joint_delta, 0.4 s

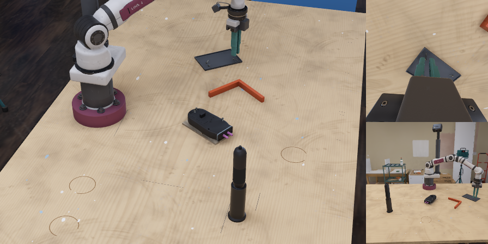R joints -49 66 51 -21 74 48, 360 413 42, 0 -1 -100, -33 -94 1, 10. Camera 686 -1460 1160, -21 77 -60, 96 26 -1

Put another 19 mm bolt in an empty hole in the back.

R501500505508489500510
